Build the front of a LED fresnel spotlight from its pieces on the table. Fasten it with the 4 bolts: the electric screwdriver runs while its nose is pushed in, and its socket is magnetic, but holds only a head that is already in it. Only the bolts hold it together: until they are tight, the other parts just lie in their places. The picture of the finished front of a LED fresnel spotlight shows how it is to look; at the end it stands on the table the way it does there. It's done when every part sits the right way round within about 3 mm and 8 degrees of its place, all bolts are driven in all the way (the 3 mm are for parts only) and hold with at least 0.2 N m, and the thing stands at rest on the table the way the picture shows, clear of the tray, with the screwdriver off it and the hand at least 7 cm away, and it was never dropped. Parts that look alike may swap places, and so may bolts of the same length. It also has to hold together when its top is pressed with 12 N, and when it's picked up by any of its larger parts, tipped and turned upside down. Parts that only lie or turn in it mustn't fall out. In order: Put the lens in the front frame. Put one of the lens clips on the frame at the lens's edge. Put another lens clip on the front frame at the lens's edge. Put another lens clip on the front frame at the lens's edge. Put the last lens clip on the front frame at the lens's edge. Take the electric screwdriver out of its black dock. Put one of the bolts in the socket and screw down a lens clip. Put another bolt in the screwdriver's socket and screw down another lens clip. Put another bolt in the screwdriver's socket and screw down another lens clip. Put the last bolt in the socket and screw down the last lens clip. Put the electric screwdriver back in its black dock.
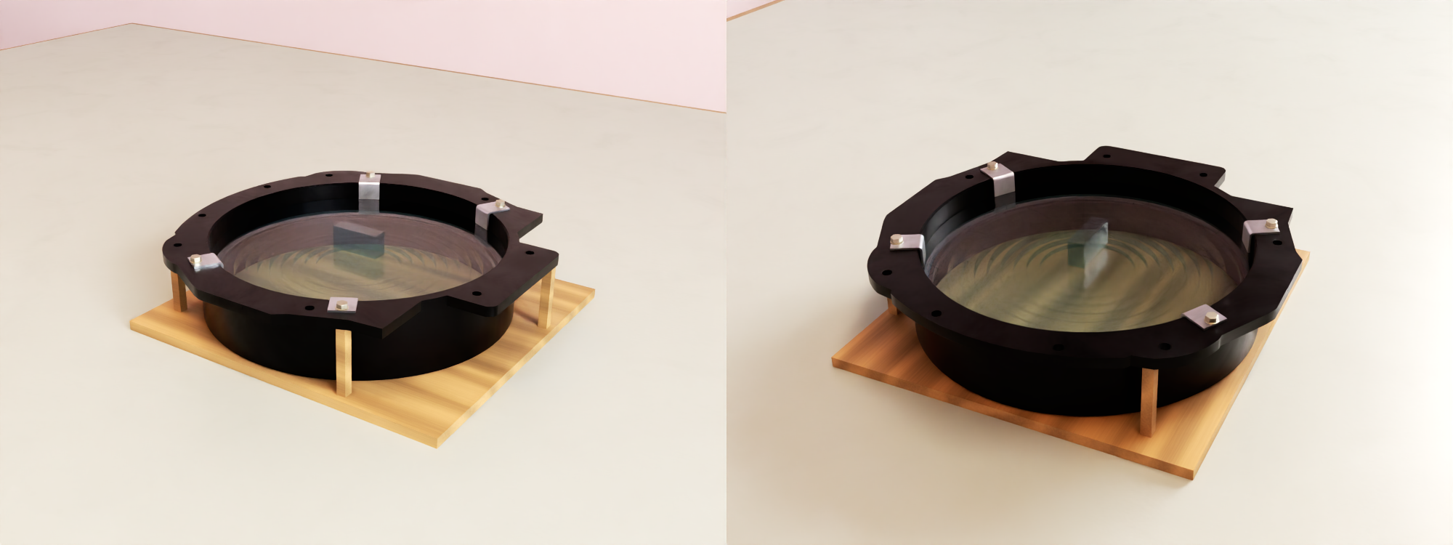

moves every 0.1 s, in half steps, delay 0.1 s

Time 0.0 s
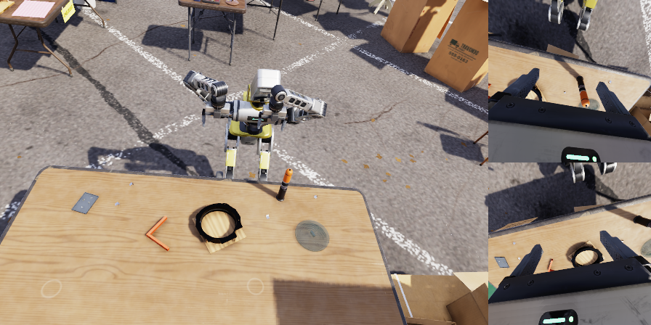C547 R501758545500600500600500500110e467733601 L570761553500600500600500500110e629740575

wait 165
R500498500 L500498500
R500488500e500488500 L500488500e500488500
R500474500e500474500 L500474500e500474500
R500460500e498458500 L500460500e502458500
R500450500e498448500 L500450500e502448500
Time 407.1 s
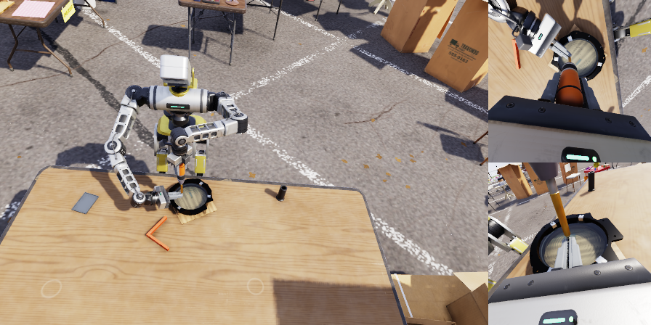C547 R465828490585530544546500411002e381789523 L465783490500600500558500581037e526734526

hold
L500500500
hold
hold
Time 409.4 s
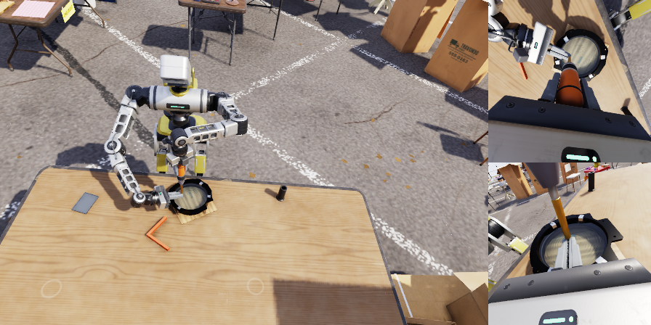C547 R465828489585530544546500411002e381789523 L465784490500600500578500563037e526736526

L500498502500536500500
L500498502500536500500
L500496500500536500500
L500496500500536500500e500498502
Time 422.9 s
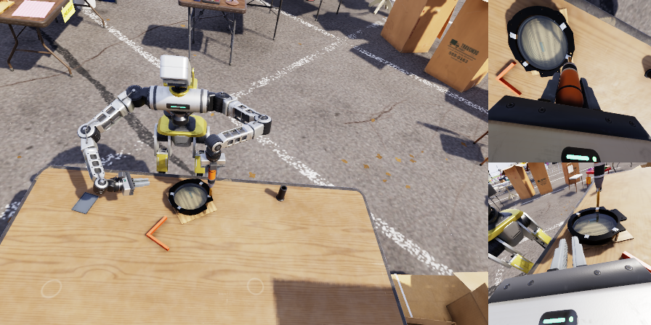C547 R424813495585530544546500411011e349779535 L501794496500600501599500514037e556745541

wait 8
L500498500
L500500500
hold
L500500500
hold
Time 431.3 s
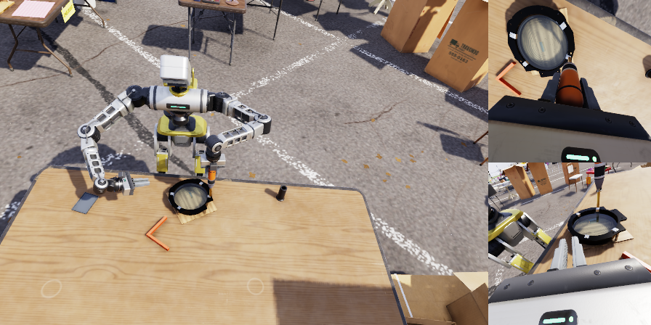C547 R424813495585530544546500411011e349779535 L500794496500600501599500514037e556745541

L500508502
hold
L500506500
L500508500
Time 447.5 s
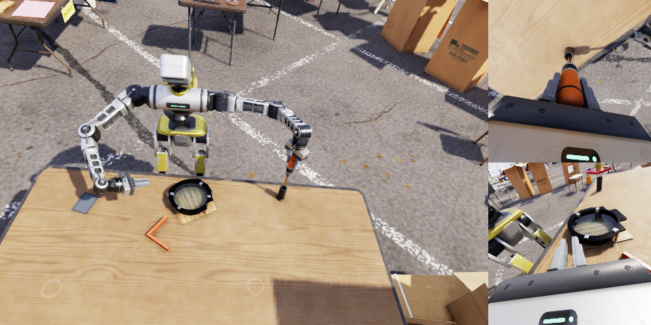C547 R424813495585530544546500411011e349779535 L597779510500600501438499579037e577748575

L502524500
L500540498
L500552500
L500554502500500502500
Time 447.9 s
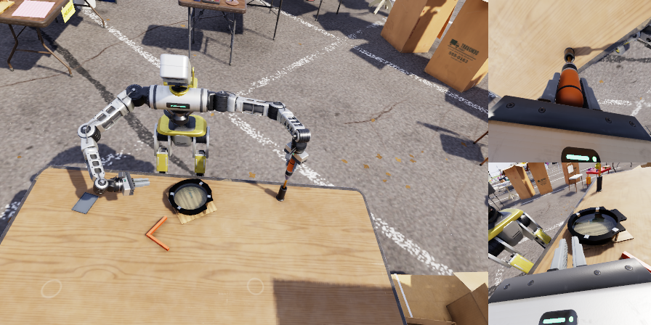C547 R424813495585530544546500411011e349779535 L597786510500600501438499579037e578750576

L500552500
L500552500
L500548500
L500538500
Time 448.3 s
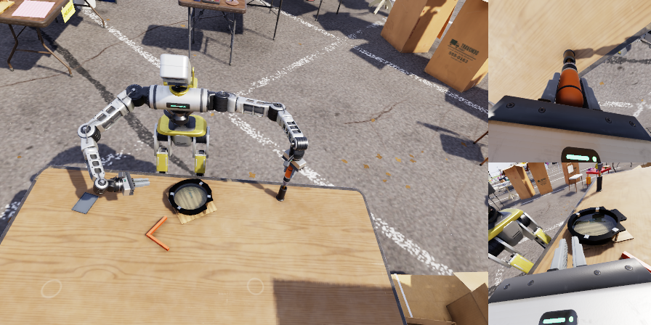C547 R424813495585530544546500411011e349779535 L598798510499600501438499579037e578753578

L500528500
L500520500
L498516502
L498512500
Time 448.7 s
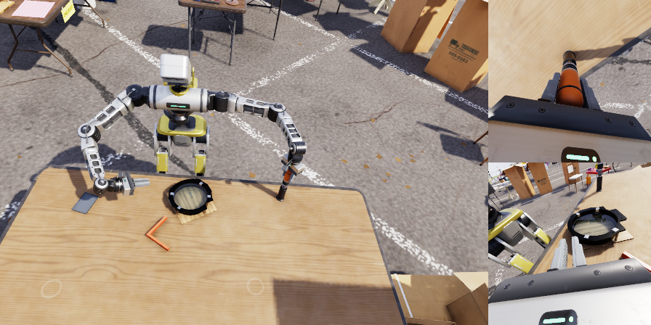C547 R424813495585530544546500411011e349779535 L598804510499600501438498579037e579754579

L500508502
hold
hold
hold
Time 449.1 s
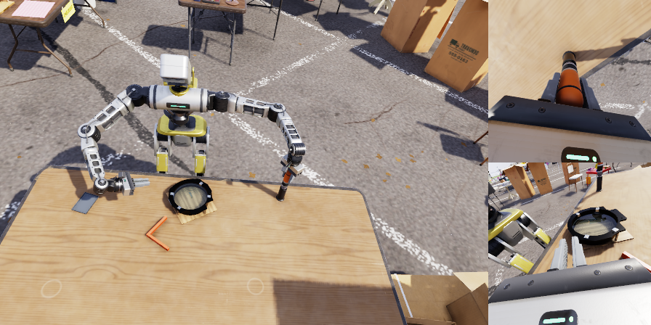C547 R424813495585530544546500411011e349779535 L598807510499600501438499579037e579755580

hold
hold
L498500500500500500525
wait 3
L502496500
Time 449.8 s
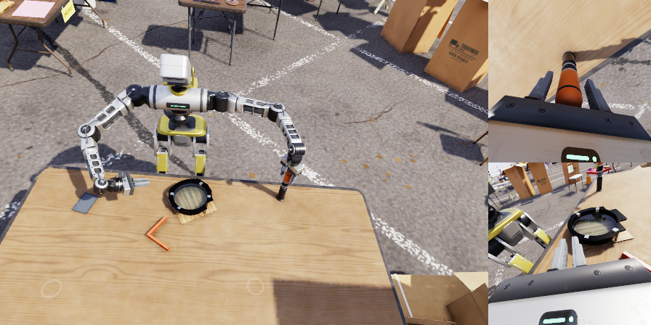C547 R424813495585530544546500411011e349779535 L597807510499600501438499579062e579755580

L502486500
L500468500
L498446500
L496424502
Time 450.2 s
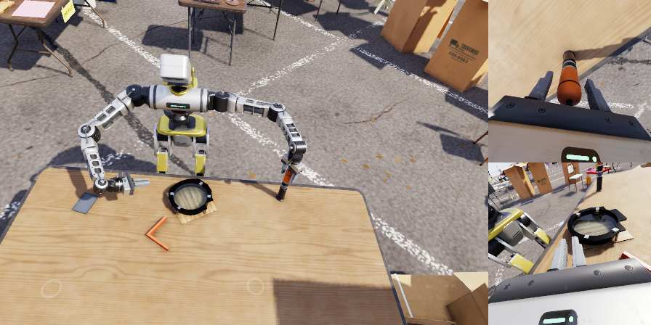C547 R424813495585530544546500411011e349779535 L597802510499600501438499579062e579754579

L490412508
L477418519
L460440536
L454462544
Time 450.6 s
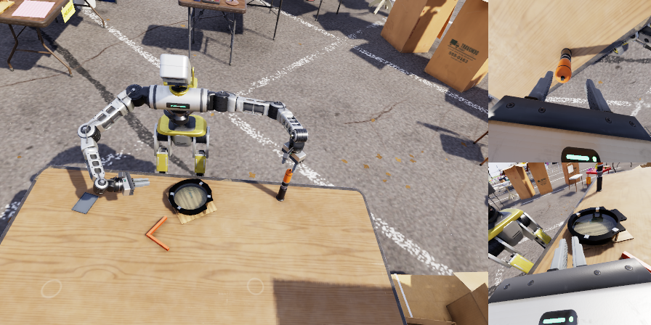C547 R424813495585530544546500411011e349779535 L594785513499600500438499579062e578751579

L456478542500500500500
L465490533
L477496521
L488498511
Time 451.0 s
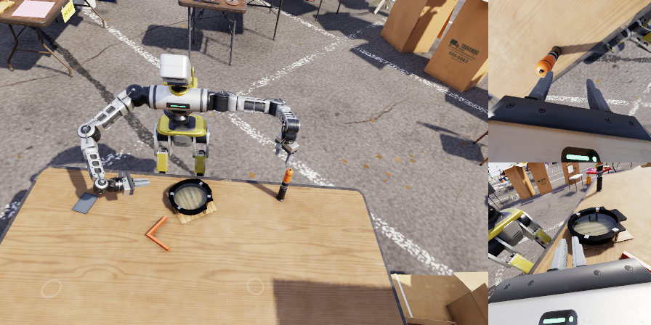C547 R424813495585530544546500411011e349779535 L586780521499600500438499579062e580753587

hold
hold
hold
hold
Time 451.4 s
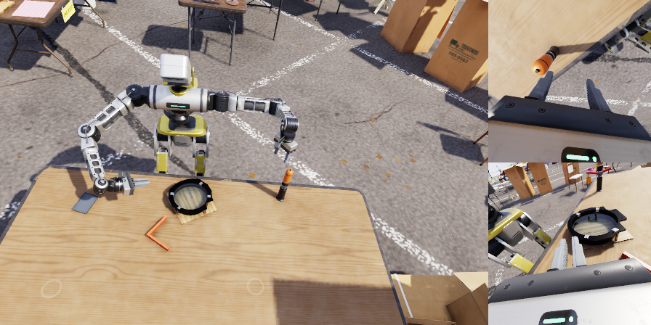C547 R424813495585530544546500411011e349779535 L585780522499600500438499579062e580753588

hold
hold
hold
hold
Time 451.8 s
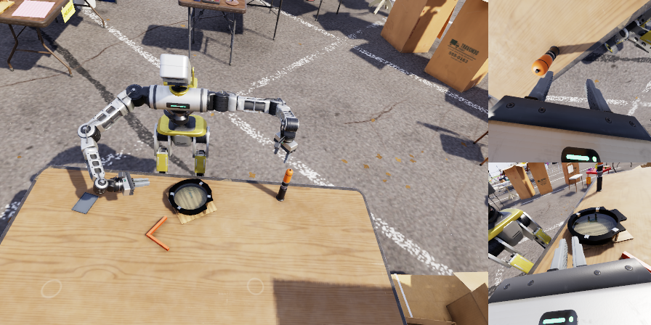C547 R424813495585530544546500411011e349779535 L585780522499600500438499579062e580753588

hold
hold
hold
hold
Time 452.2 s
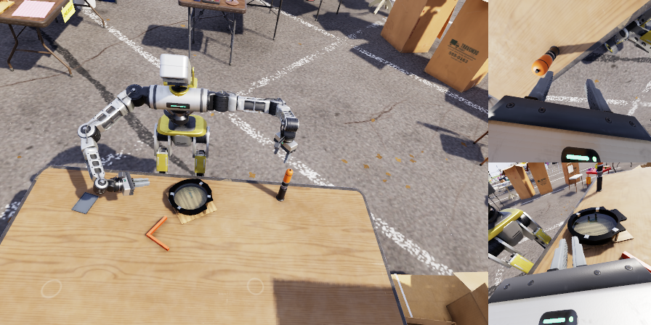C547 R424813495585530544546500411011e349779535 L585780522499600500438499579062e580753588

done
